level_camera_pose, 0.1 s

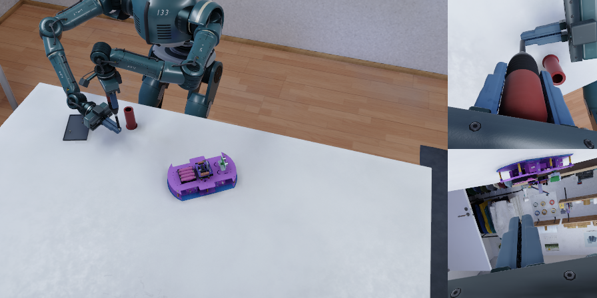R -407 1282 1257, 81 21 -54, 55 0 83, 2. L -398 1131 1251, 1 100 0, -46 0 89, 35. Base. Camera 1378, 0 74 67, 100 0 0
R398820564581521446555500583002 L401783563501600500454500589035 B500500500

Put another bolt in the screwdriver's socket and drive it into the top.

R398820564581521446555501583000 L400783562501600500449500586000
